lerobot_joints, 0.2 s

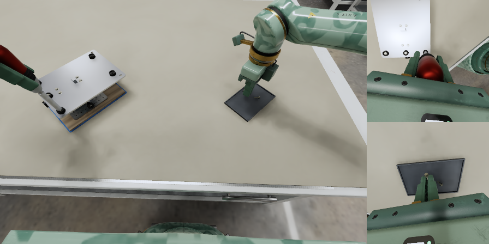R joints 105 35 -102 90 -119 97 -25, 562 -191 36, -4 -4 -100, 77 -63 -1, 3. L joints 84 79 -48 124 138 -113 28, 445 327 198, 17 -23 -96, -81 -58 -1, 35. Torso joints 193. Base. Camera 200 2 449, 51 1 -86, 3 -100 0
{"right_j1.pos": 105.2, "right_j2.pos": 35.2, "right_j3.pos": -101.8, "right_j4.pos": 90.2, "right_j5.pos": -118.8, "right_j6.pos": 97.4, "right_j7.pos": -25.3, "right_grip.pos": 2, "left_j1.pos": 83.8, "left_j2.pos": 79.0, "left_j3.pos": -48.4, "left_j4.pos": 123.6, "left_j5.pos": 138.1, "left_j6.pos": -113.4, "left_j7.pos": 27.5, "left_grip.pos": 32, "t1.pos": 193.5, "forward.pos": 0.0, "left.pos": 0.0, "turn_left.pos": 0.0}

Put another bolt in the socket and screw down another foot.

{"right_j1.pos": 104.0, "right_j2.pos": 35.5, "right_j3.pos": -97.5, "right_j4.pos": 92.6, "right_j5.pos": -116.5, "right_j6.pos": 94.1, "right_j7.pos": -24.2, "right_grip.pos": 0, "left_j1.pos": 83.0, "left_j2.pos": 79.0, "left_j3.pos": -48.7, "left_j4.pos": 123.4, "left_j5.pos": 137.3, "left_j6.pos": -112.8, "left_j7.pos": 26.8, "left_grip.pos": 0, "t1.pos": 193.0, "forward.pos": -0.2, "left.pos": 0.0, "turn_left.pos": 0.0}
